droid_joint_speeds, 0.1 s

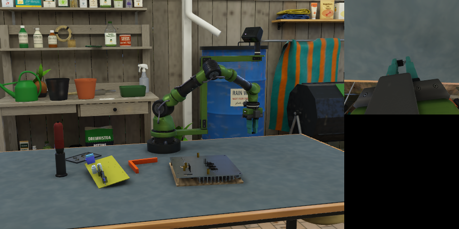R joints -52 50 57 91 -66 76 85, 6 471 72, 0 0 -100, 23 -97 0, 24. Camera 1863 -316 510, -97 19 -17, 19 98 -1

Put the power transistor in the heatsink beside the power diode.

[0.43, -0.20, 0.12, -0.08, 0.06, 0.31, -0.47, 0.77]
